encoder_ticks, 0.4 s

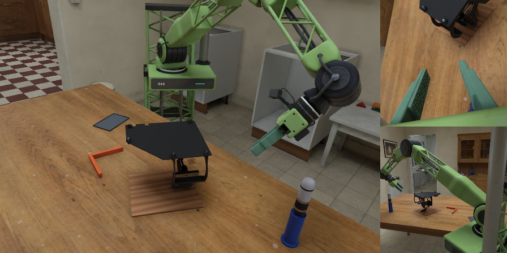R joints -17 54 68 -38 80 -23, 1002 129 254, -8 -65 -75, -83 47 -32, 53. Torso joints 651. Base. Camera 1568 -140 643, -86 15 -48, 14 99 5
1858,2662,2817,1613,2957,1783,53,651,0,0,2048

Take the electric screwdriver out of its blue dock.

1868,2677,2731,1761,2954,1837,53,651,0,0,2048
